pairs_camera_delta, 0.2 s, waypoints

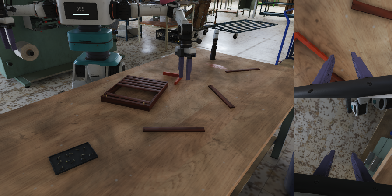R -778 -289 1261, 0 88 47, 88 22 -42, 51. L 215 -122 1263, 2 94 33, 49 28 -82, 51. Base. Camera 559, 0 -88 -47

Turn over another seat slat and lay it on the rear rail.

R: position x=+0 y=+0 z=+0 rotation rx=-0.1 ry=+0.0 rz=+0.0 | L: position x=+49 y=+3 z=+2 rotation rx=-1.5 ry=-19.0 rz=-6.8 | base forward=+0 left=+0 turn_left=+0.0
